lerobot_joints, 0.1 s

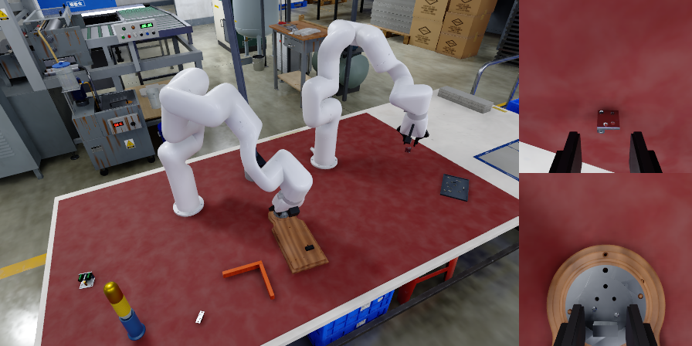R joints 33 18 8 125 21 59 34, 312 -18 55, -48 4 -87, 11 99 -1, 30. L joints -12 -5 -53 149 -34 31 -93, 207 698 88, -14 22 -97, -84 -55 0, 36. Camera 1057 -404 858, -74 30 -60, 41 91 -6
{"right_j1.pos": 32.9, "right_j2.pos": 18.5, "right_j3.pos": 8.4, "right_j4.pos": 124.8, "right_j5.pos": 20.8, "right_j6.pos": 59.5, "right_j7.pos": 33.7, "right_grip.pos": 34, "left_j1.pos": -12.3, "left_j2.pos": -5.3, "left_j3.pos": -52.9, "left_j4.pos": 148.6, "left_j5.pos": -34.2, "left_j6.pos": 30.9, "left_j7.pos": -93.3, "left_grip.pos": 40}

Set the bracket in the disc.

{"right_j1.pos": 32.9, "right_j2.pos": 18.5, "right_j3.pos": 8.4, "right_j4.pos": 124.8, "right_j5.pos": 20.8, "right_j6.pos": 59.5, "right_j7.pos": 33.7, "right_grip.pos": 34, "left_j1.pos": -12.1, "left_j2.pos": 2.0, "left_j3.pos": -54.9, "left_j4.pos": 149.6, "left_j5.pos": -26.8, "left_j6.pos": 22.8, "left_j7.pos": -100.2, "left_grip.pos": 40}
